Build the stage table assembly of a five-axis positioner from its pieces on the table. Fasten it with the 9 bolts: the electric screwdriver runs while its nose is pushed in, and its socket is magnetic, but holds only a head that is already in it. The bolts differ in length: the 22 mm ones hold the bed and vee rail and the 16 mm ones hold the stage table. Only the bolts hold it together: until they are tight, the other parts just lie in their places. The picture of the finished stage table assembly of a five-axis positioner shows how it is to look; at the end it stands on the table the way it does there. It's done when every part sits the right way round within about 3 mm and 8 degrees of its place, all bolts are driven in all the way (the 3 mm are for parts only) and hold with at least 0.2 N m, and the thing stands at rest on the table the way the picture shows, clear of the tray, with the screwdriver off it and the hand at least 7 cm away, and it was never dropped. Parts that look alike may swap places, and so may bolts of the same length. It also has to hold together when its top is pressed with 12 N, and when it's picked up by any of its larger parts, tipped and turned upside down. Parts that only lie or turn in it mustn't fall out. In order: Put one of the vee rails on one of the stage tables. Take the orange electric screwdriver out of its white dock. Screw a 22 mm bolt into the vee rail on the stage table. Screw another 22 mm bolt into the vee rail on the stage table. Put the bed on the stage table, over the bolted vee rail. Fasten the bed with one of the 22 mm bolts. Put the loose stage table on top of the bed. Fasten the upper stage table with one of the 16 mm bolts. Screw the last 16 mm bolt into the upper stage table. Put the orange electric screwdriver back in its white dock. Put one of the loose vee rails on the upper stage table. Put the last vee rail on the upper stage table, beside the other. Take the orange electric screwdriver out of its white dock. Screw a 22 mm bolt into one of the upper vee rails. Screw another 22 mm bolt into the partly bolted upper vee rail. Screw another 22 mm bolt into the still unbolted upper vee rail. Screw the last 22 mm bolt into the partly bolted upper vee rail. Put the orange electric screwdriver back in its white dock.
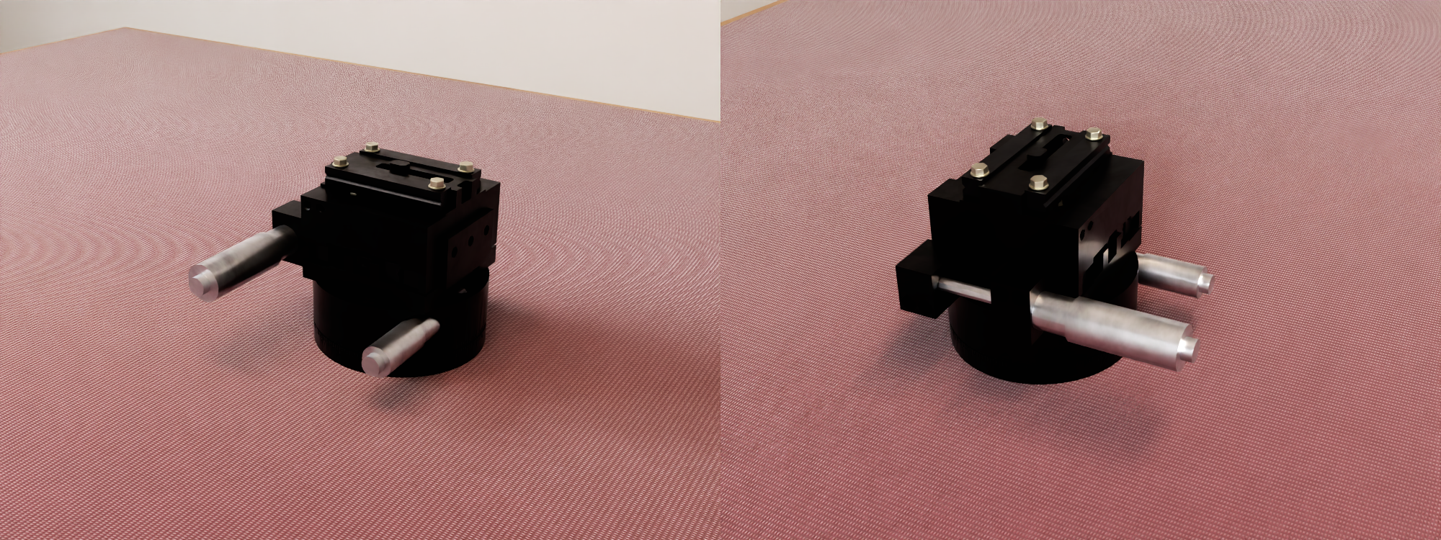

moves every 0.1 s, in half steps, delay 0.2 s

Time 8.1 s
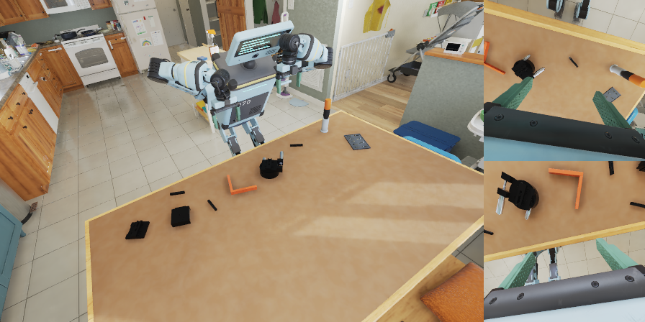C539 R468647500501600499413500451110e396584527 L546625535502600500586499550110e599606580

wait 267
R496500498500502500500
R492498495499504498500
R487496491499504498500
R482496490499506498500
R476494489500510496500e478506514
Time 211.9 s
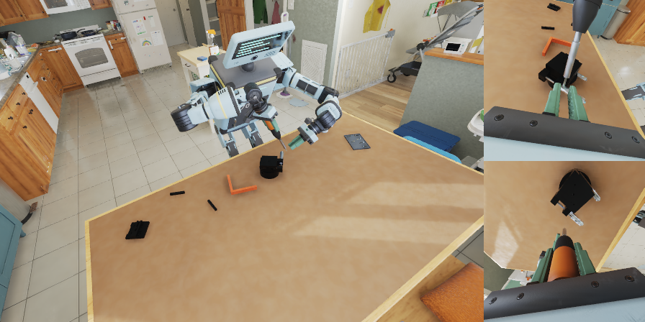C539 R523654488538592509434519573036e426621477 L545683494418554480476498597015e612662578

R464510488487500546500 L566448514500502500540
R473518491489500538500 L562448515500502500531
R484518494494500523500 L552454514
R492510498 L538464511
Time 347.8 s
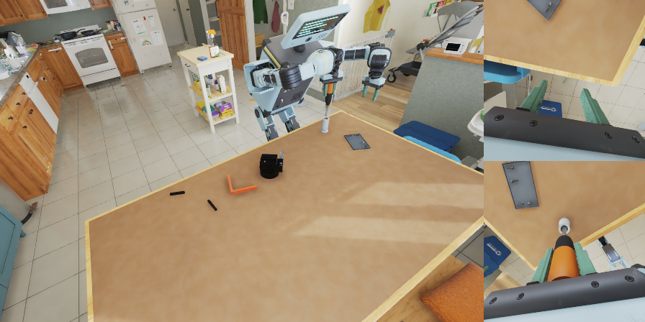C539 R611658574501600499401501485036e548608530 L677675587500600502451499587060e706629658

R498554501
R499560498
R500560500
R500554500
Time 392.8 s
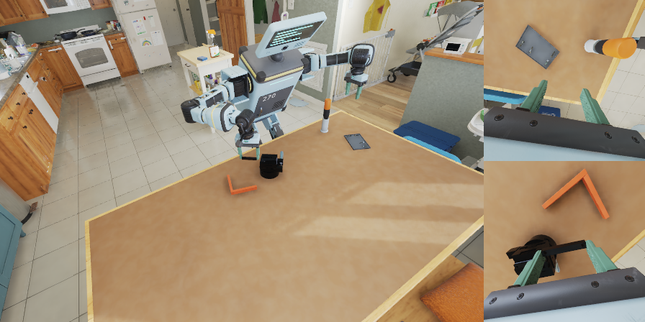C539 R493686480500600499402500521074e424634518 L642658566500600502451499587060e670625634

B500529499
B501526499
B501523499
B500520499
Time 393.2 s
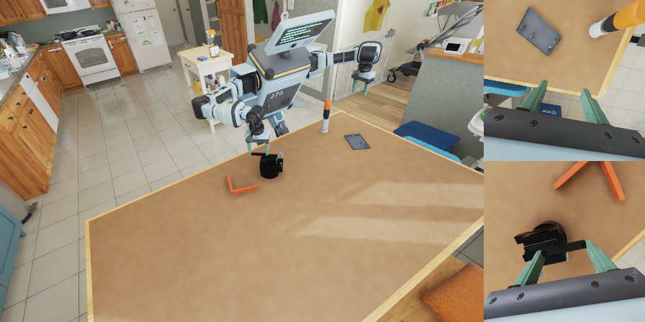C539 R504686486500600499402500521074e436634525 L654658572500600502452499588060e683625640

B500516500
B500512500
B500508500
hold
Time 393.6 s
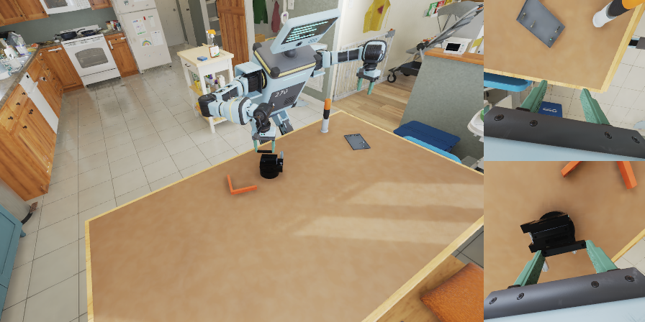C539 R511686490500600499402500521074e444634529 L661658576500600502452499588060e691625644

hold
hold
hold
hold
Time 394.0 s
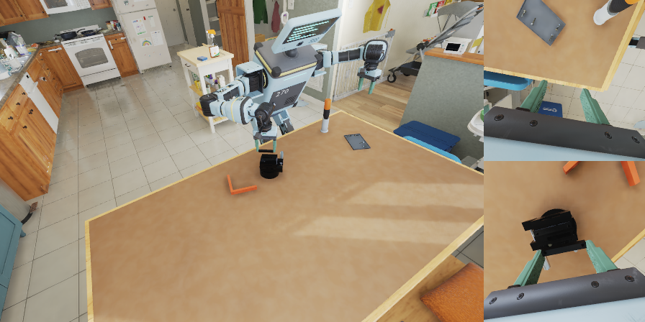C539 R512686491500600499402500521074e446634530 L662658576500600502452499588060e692625645

hold
hold
hold
hold
hold
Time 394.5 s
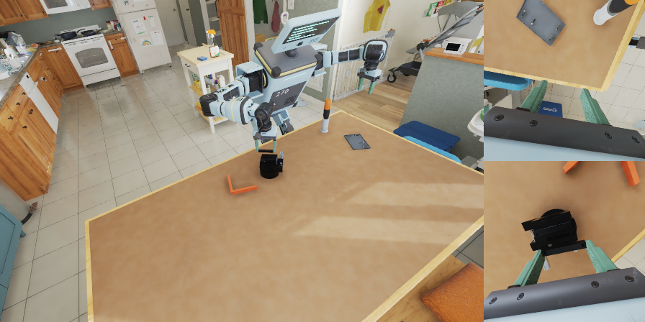C539 R512686491500600499402500521074e446634530 L662658576500600502452499588060e692625645

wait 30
R503502501
R513516501500498500500
R525532503502496499500
R521536503
R508530502
R500522500
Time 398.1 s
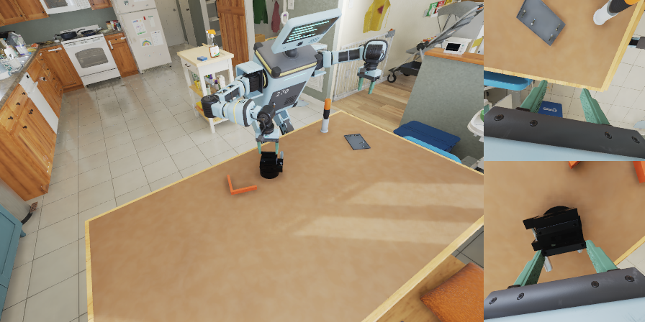C539 R516691491501600500402501520074e447635529 L662658576500600502452499588060e692625645

R499520498
R499524498
R499522498
hold
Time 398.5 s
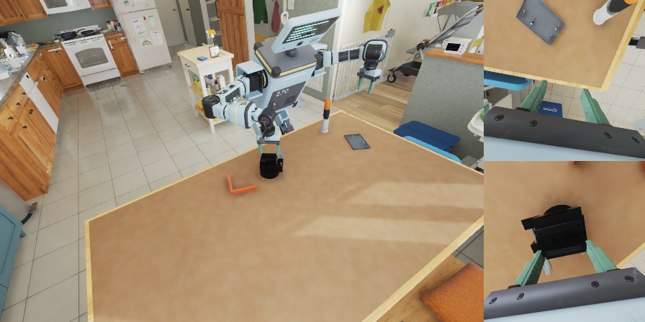C539 R516693491501600499402501520074e448636529 L662658577500600501452499588060e692625645

R498516497
hold
hold
hold
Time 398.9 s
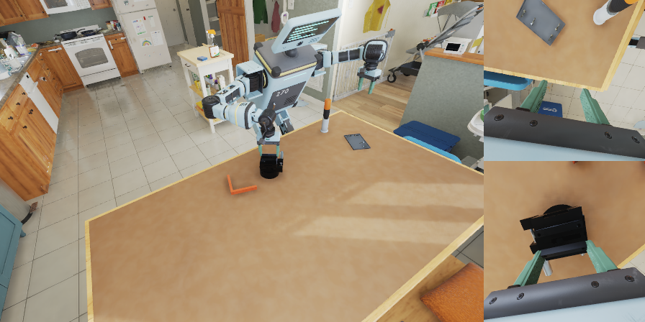C539 R516694492501600499402501520075e448636529 L662658577500600502452499588060e692625645

hold
hold
R500508496
hold
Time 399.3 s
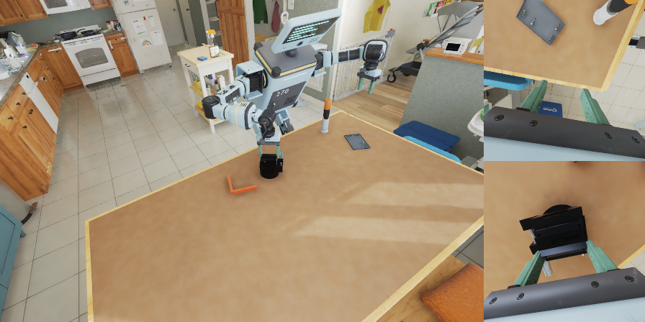C539 R516695492501600499402501520074e448636529 L662658577500600502452499588060e692625645

R500510496
hold
hold
hold
hold
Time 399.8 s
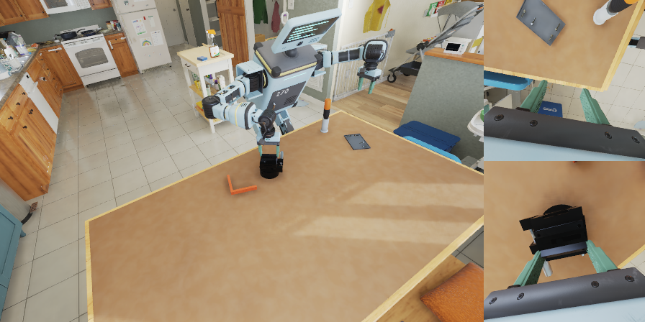C539 R516695492501600499402501520074e448636528 L662658577500600501452499588060e692625645

hold
hold
R500510496
hold
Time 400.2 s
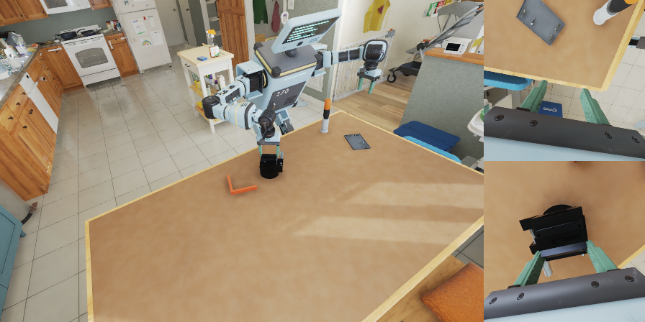C539 R516695492501600499402501520074e448636528 L662658577500600502452499588060e692625645

hold
hold
hold
hold
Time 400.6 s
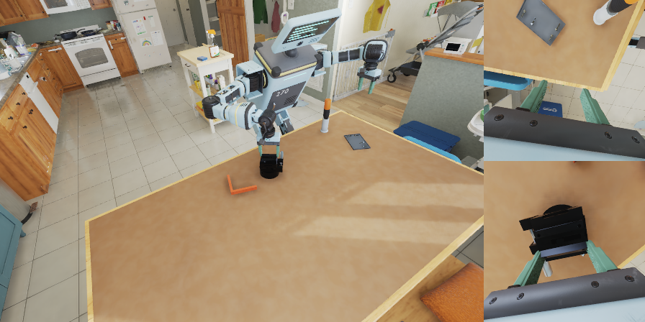C539 R516695492501600500402501520074e448636528 L662658577500600502452499588060e692625645

hold
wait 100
R499506498
R499500498
R498490501
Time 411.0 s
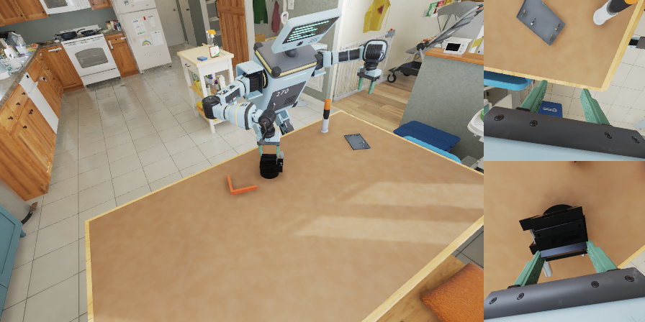C539 R516695491501600500402501520074e448636528 L662658577500600502452499588060e692625645

R501476502
R512460504503500501500
R526450507504500500500
R555464508509500499500
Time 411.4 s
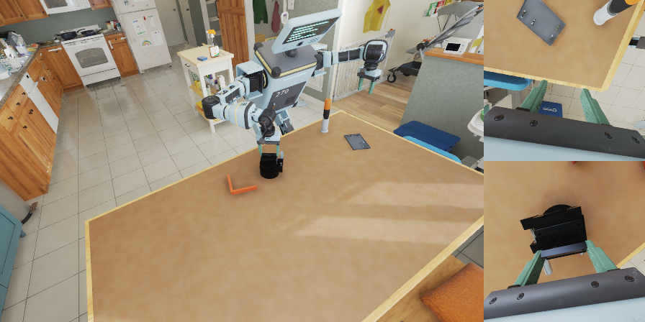C539 R516693492501600500402501520074e448636529 L662658576500600502452499588060e692625645

R585490510513500499500e567496457
R600514512513500499500
R602530515511500498500
R596546517509500496500
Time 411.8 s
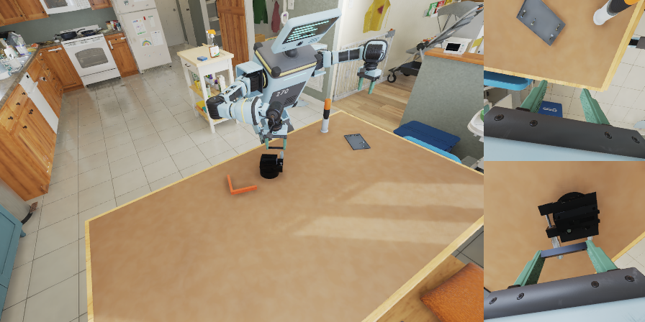C539 R528686493501600506402500520074e457635522 L662658576500600502452499588060e692624645

R590554514509500496500
R580566513511500498500e571528481
R569576511511500498500
R549576509506500498500
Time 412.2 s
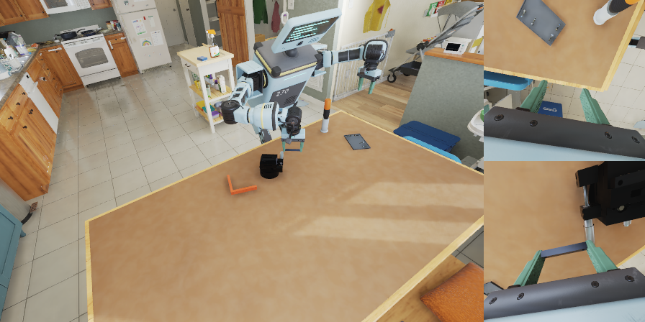C539 R549695497503599515402500520074e475640515 L662658576500600502452499588060e692624645

R530574507503500498500
R516558502
R506540498502500499500
R502522499
